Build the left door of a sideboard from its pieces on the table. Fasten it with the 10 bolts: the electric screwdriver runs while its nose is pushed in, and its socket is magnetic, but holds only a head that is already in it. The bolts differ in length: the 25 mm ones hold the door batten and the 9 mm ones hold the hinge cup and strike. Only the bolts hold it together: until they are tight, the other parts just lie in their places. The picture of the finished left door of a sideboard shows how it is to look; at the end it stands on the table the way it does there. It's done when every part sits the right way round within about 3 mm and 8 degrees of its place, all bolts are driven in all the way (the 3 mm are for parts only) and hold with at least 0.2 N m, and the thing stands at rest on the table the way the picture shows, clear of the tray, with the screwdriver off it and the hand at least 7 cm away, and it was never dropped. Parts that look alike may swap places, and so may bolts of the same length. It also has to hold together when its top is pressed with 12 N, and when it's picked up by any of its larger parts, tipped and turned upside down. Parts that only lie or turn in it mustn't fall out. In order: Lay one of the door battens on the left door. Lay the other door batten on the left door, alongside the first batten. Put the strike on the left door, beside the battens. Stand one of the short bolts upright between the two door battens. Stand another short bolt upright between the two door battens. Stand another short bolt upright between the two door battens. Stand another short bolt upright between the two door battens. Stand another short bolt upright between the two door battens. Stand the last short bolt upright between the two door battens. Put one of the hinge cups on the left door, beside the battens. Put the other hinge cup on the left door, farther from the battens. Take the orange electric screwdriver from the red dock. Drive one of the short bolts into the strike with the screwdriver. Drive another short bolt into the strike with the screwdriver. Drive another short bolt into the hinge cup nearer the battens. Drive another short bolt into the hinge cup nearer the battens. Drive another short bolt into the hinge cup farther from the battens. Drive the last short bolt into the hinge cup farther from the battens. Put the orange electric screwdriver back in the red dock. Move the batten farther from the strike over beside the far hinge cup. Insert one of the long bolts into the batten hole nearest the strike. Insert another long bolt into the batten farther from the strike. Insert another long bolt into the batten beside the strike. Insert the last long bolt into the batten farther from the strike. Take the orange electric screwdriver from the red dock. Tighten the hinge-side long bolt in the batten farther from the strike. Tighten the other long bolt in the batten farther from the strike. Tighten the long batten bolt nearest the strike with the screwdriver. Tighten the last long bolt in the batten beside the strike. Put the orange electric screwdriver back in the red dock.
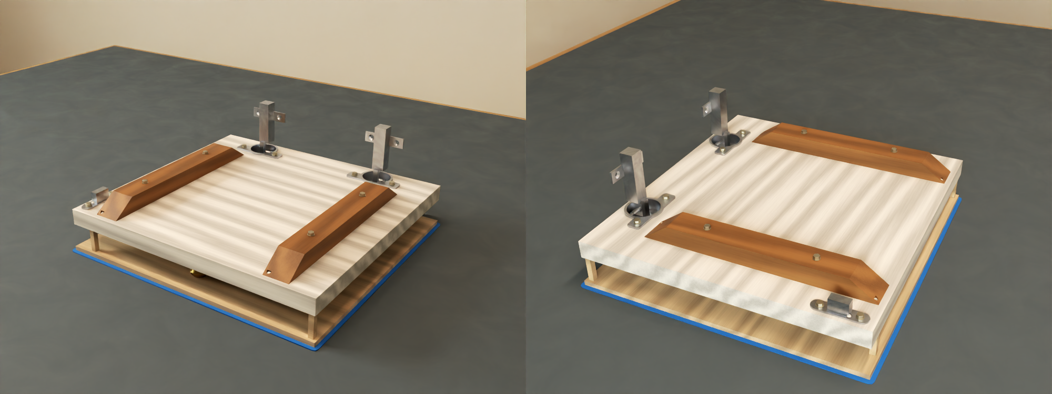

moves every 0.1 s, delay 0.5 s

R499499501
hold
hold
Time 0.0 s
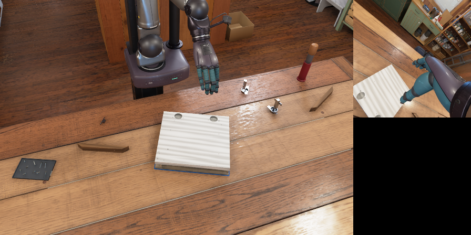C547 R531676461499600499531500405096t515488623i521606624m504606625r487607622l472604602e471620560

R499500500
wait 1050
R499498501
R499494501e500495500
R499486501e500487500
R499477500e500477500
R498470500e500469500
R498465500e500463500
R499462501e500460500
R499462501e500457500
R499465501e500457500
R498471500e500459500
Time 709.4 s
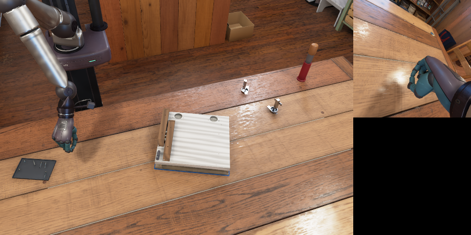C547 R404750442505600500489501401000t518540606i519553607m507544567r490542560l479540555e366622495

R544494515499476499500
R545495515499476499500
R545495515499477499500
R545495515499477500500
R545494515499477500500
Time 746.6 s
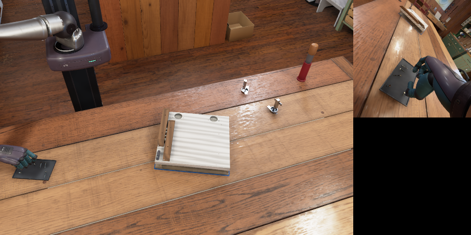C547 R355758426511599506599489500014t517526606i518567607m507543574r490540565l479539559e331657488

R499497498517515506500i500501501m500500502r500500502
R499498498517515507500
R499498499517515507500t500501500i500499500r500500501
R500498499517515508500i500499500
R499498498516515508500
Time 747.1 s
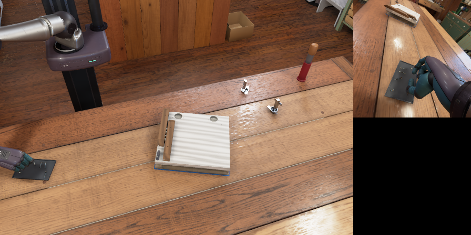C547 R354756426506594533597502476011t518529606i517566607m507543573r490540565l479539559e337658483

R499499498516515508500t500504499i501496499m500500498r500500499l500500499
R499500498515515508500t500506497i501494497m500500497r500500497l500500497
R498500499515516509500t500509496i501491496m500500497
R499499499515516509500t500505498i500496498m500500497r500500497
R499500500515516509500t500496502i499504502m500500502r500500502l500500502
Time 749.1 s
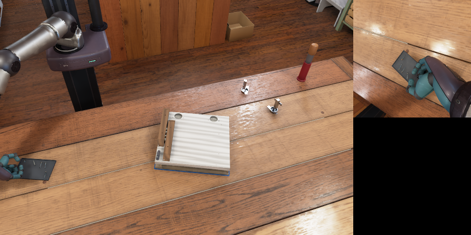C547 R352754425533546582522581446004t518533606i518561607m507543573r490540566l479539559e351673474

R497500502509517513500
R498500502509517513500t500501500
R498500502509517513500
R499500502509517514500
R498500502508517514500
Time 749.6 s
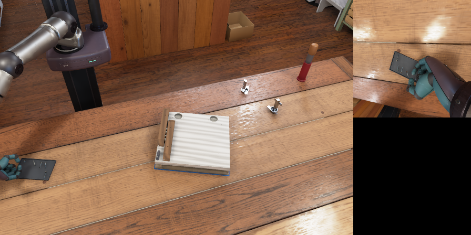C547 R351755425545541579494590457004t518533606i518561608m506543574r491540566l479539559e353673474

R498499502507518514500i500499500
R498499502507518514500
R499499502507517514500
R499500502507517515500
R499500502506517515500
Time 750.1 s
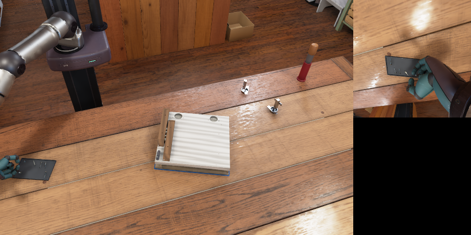C547 R351755425556541572469591473003t518534606i518561608m507543574r491540566l479539559e356672473

R498500503506517515500
R498499502505517515500
R498499502505518515500
R499499502504518515500
R499500502504517515500
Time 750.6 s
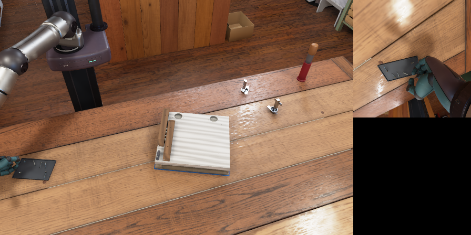C547 R350756425565548559443582496003t518534606i518560608m507543574r491540566l479539559e360668472

R499500502504517515500
R500500502503517516500
R500500502503517516500
R500500502502517516500
R500500502502517516500
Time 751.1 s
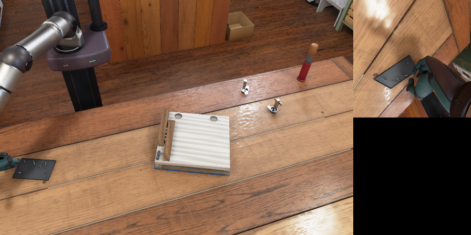C547 R350756425567558547429568516003t518534606i518560608m507543574r491540566l479539559e365665472

R500500502502517516500
R500500502501517516500
R501501503501517516500e520501499
R501501503500517516500
R501502503500517516500
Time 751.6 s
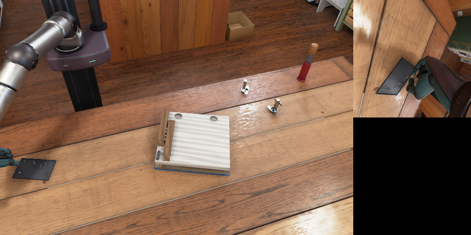C547 R349757424561572532422549538003t518534606i518560608m507543574r491540566l479539559e371663472

R501502502500517516500
R501502502499517517500
R501502502499517517500
R501503502498517517500
R501503501498517516500
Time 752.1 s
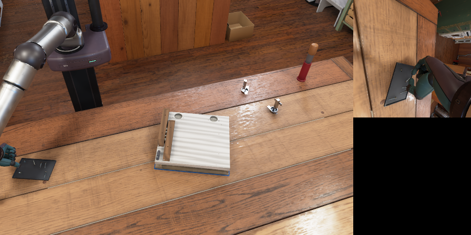C547 R349758424547586517426528561003t518534606i518560608m507543574r491540566l479539559e379662472

R501504501498517516500
R502505501497516516500
R501506502497516516500
R501508502497514514500
R500511501497511511500
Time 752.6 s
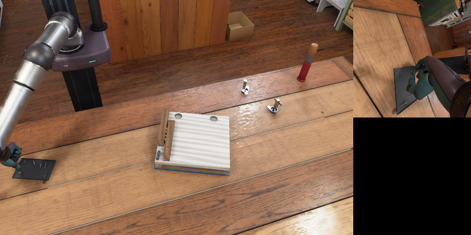C547 R348760424529595507437514576003t518534606i518560608m507543574r491540566l479539559e387664472

R501514500498507508500
R501516501
R501514501
R500509501
R500504501
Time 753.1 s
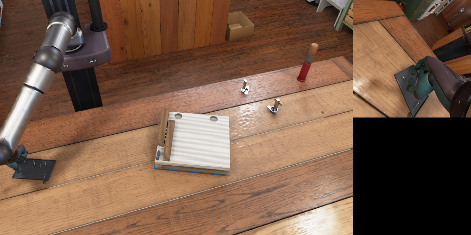C547 R348763424506600497456505589003t518534606i518560608m507543574r491540566l479539559e393667472

hold
hold
hold
hold
hold
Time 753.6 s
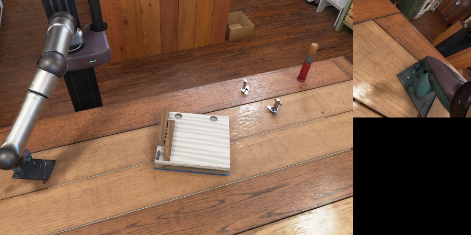C547 R348769424502600496458504591003t518534606i518560608m507543574r491540566l479539559e393672471

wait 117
R499500500500502500500
R497502500500505500500
R495504499500508500500
R493506499500510500500
R494506499500509500500
R495506500500507500500
R497506501
R498506501
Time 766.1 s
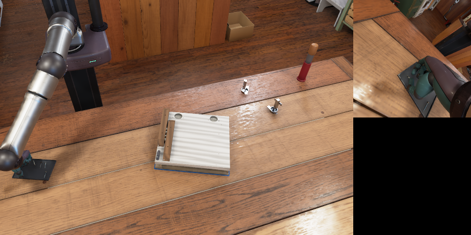C547 R347770424501600496464504593003t518534606i518560608m507543574r491540566l479539559e392673471

R499505501
R500503500499500500500
R500503500
Ri500501501
hold
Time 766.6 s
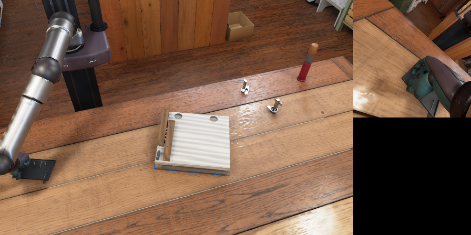C547 R345772423501600497471503596003t518534606i518560608m507543574r491540566l479539559e387677470

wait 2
Rt499499500i499501502
Rt500502500i500498502
Ri500499500
Rt500504498i500497499m500500498r500500498l500501498
Rt501505497i501496498m500500497r500500497l501500497
R500499501500500500500t500504498m500500497l501501497
Ri500498500m500500497r500500497l501501498
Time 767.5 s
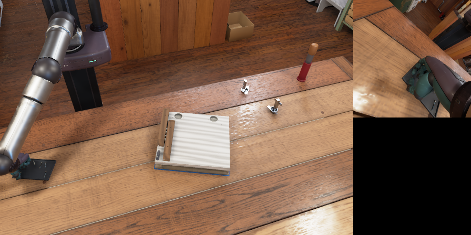C547 R345772423500600496472504596002t517534606i518560607m507543574r491540566l479539559e387677470

Ri500499501m500500497r500500497l500500498
Rt500501500i500499500m500500497l500500498
Rt500502500i500498500m500500497r500500497l500500498
Rt500500501i500500501m500500497l500501498
Rt500497502i500503502m500501498r499501498
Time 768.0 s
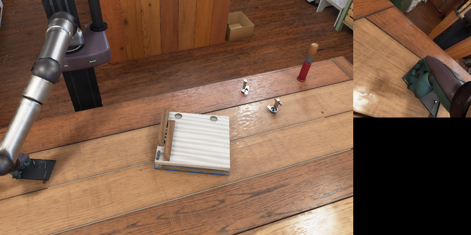C547 R345773423500600496472503596000t518540604i519555605m507543570r491540562l479540556e387677470

Rt500498502i500502502m500501502r499501501l500500501
Rt499496501i499503501m500500506r500500504l500499503
R500501500t500498501i499502501
R501502500t500505500i500496501m499500506r500500506l500499505
R501502500t500505500i500496501
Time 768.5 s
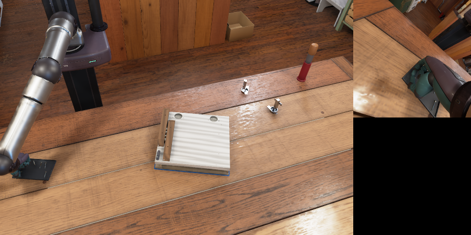C547 R345772423500600496472504596000t518539605i519556607m507544566r490540559l479541553e387677470

R501502500499499499500t500505500
Rt500499500i500501501m500500501
Rt500502498i500498499m500500499r500500499l500500499
Rt501504497i501496498m500500497r500500497l500500497
Rt501505497i501495498l501500497
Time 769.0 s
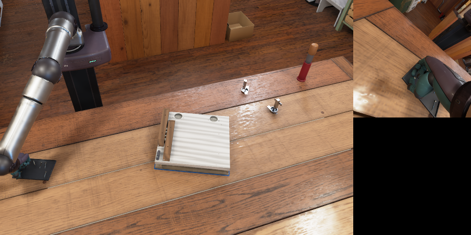C547 R346772423500600496472503596000t518540607i519554607m506543574r490540566l479539559e387677470

Rm500500497r500500497
Rm500500497r500500497l501501498
R500501500m500500497l500500498
R500499500m500500497r500500497l500500498
R500496500m500500497r500500497l500500498
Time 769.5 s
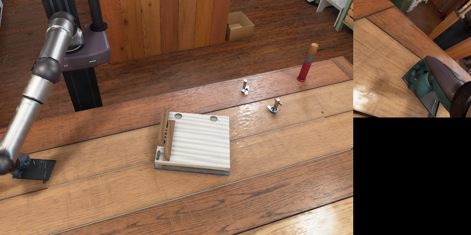C547 R346773423501600496471504596000t518541606i519554607m506543571r490540564l479539557e387677470

R500494501m500500497l500501498
R500491501m500500497r500501497l500501498
R500490501l500501498
R500492501m500501498
Rr500501499l500501499
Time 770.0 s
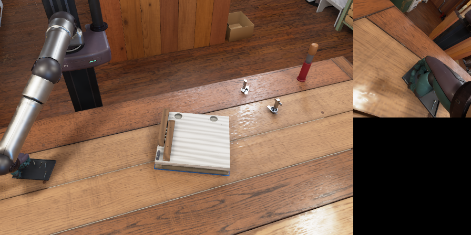C547 R346772423501600496471504596000t518541606i519554607m506543567r490540560l479540554e387677470

Rm500501499
hold
Rr499501499
hold
hold
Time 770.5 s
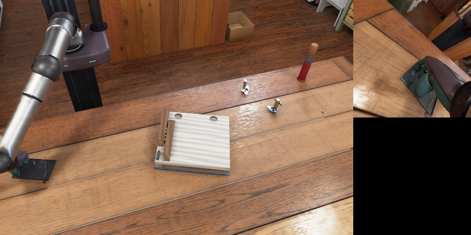C547 R346769423501600496471504596000t518541606i519554607m506544563r490541557l479541551e388674470

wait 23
R500496501t500504498
R501489499t500503498i500497498
R506482497500498500500t500502499m500500501
R517477494500493500500r500500501l500500501
R526477493501487500500m500500502r500500502l500499502
R532480495501482500500i501498499m500500502
R532485499501479501500t500502499i500498499m500500502r500500502
R531488501500477501500m500500502l501500501
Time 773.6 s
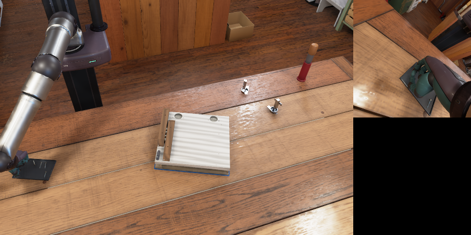C547 R347765422501600496470504595000t518540606i519554607m506545563r490542556l478542551e389673471

R530490502500477501500r500499501
R528491502500477500500l501500501
R528492503501477500500m500500501
R527493504501476500500r500500501
R528494505501476501500
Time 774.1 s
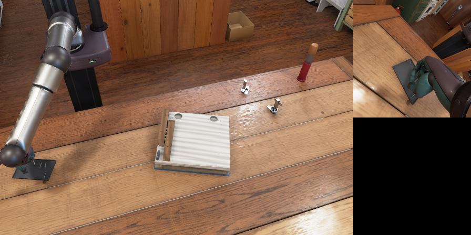C547 R359759421502600497447503585000t518540606i519554607m506544566r490542559l478541553e401665474

R528495506500476501500m500500501
R529495506500477501500
R528495507500477500500
R528494507500477500500
R528495507500477500500
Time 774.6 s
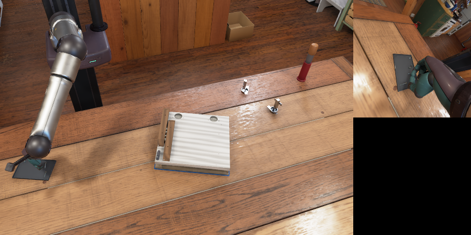C547 R371756422502600499421502561000t518540606i519554607m506544567r490541560l479541554e414658481

R529495507500477501500
R529495507500477501500
R528495507500476501500
R527495508500476500500
R527496509500476500500
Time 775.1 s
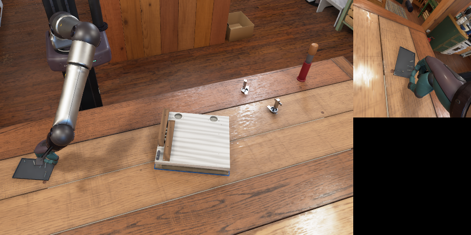C547 R384753425502600500404502530000t518540606i519554607m506544568r490542560l479541554e425650490

R528496509500477500500
R528496509500477500500l500499501
R527495509500477500500
R527495509499477500500
R527495509499477501500
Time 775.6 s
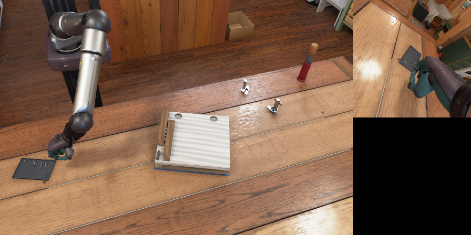C547 R396752428501600501400501494000t518540606i519554607m506544568r490542560l479541554e433644501

R527496509499476501500
R527496509500476500500
R527496509500477500500
R527496510500477500500
R527496510499477500500
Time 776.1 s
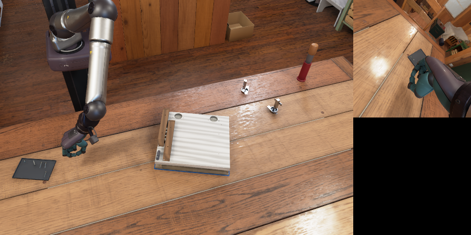C547 R410750432500600501410500457000t518540606i519554607m506544568r490542560l478540555e438638510

R527496510499476500500t500501499
R527496510499477500500
R528497510500477500500t500502499i500499500
R528497510500477500500
R528498511500476500500
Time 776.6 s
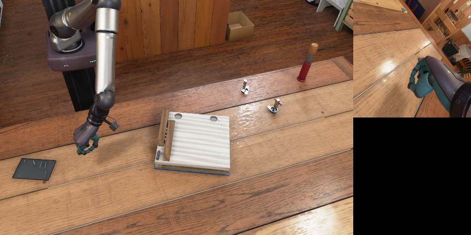C547 R421749436499600501428500430000t518540606i519554607m506544568r490542560l478540555e440634519

R527497511499476500500
R526497511499476500500
R526496511499477500500
R526497512500477499500
R526497512500477499500
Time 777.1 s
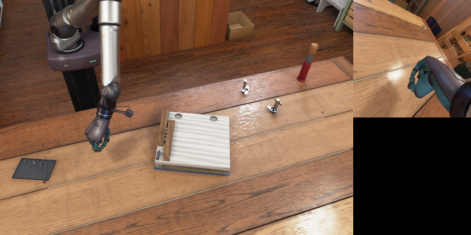C547 R435748440499600500460500408000t518541606i519554608m506544568r490542560l478540555e441630525

R526497512500477499500
R526496512499477500500
R525496512499476500500
R524497512499476500500
R524498512500476499500
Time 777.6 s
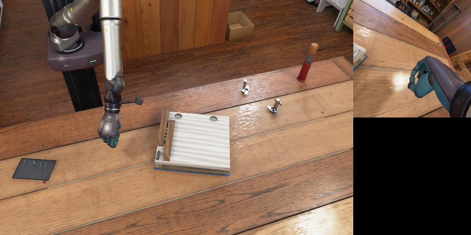C547 R446747445499600499494499400000t518541606i519554608m506544568r490542560l478540555e440627529

R525498512500477499500
R525498512500477499500
R526498513499477499500e491496491
R525498513499477499500i501498499e490496490
R525497514500476499500e489496489
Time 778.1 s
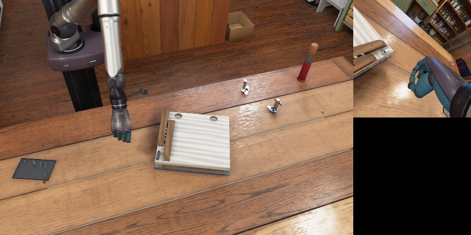C547 R457746450500600498527498404000t518541606i519554608m506544568r490542560l478540555e437624529

R525497514500476499500
R525498515500476499500i500498499
R525499515500477499500
R524500515500477499500t500501500
R523500515500477499500
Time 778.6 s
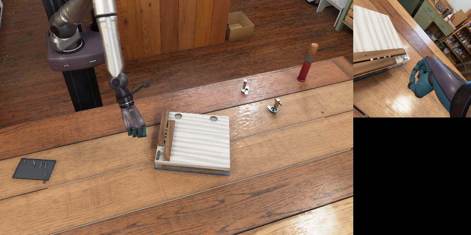C547 R468745455501600497558497419000t518541606i519554608m506544568r490542560l478540555e433622525

R522501516500477499500
R522501516500477499500
R522502517500476499500
R522503518500476499500
R521505520500477500500
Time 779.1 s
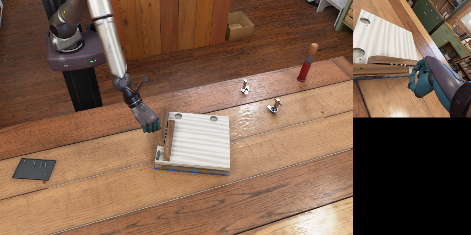C547 R480745462503600498585497447000t518541606i519554608m506544568r490542560l478540555e428622519

R520508522500480500500
R516512522500484499500
R510516519500490499500
R504517513
R500517507
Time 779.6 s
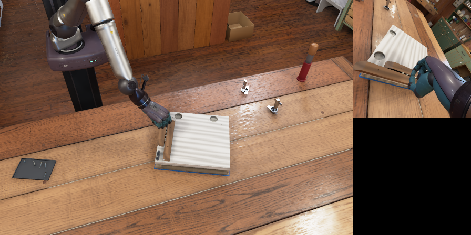C547 R489746469504600499597496476000t518541606i519554608m506544568r490542560l478540555e429625515

R499514503
R499509501
hold
hold
hold
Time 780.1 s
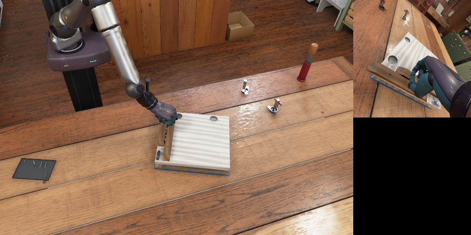C547 R494754476504600499600496491000t518541606i519554608m506544568r490542560l478540555e432629513

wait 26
R498499500
hold
hold
hold
hold
R498500500
R498501500
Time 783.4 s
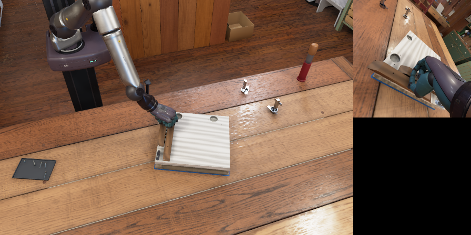C547 R494756476505600499599495491000t518541606i519554608m506544568r490542560l478540555e433631512

hold
R499500500500499500500
R499499501
Ri500499500
Rt500499500i500501500
Rt500498500i500502500
hold
